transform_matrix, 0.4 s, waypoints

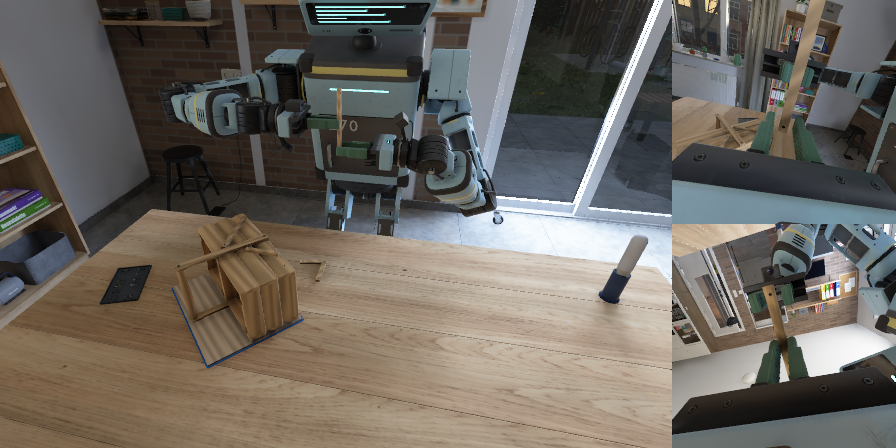R 402 -13 1210, 1 100 0, -100 1 0, 12. L 404 6 1150, 0 -100 -1, -100 0 0, 26. Base. Camera 1213 162 1468, -82 -18 -54, -21 98 0
right matrix: -0.001 -1.000 0.008 0.402 0.005 0.008 1.000 -0.013 -1.000 0.001 0.005 1.210; gripper: 0.012
left matrix: 0.001 -1.000 -0.002 0.404 -0.006 0.002 -1.000 0.006 1.000 0.001 -0.006 1.150; gripper: 0.026
base: 0.000 0.000 0.000

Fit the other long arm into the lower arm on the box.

right matrix: 0.000 -1.000 0.007 0.403 0.004 0.007 1.000 -0.013 -1.000 0.000 0.004 1.210; gripper: 0.009
left matrix: 0.001 -1.000 -0.002 0.404 -0.006 0.002 -1.000 0.021 1.000 0.001 -0.006 1.149; gripper: 0.030
